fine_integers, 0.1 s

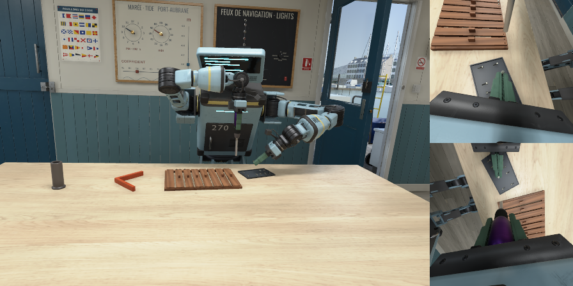R 409 -11 983, 0 0 -100, 100 4 0, 34. L 418 88 814, -12 -72 -68, -98 20 -5, 2. Base. Camera 1620 -242 1194, -97 11 -23, 10 99 4
40891,-1090,98250,-21798,-22595,50,3414,41776,8820,81410,15222,-19041,7150,172,0,0,0

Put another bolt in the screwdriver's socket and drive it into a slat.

40899,3014,98187,-20639,-23669,71,1,42032,7735,80951,15312,-16203,6724,0,4,-3,0
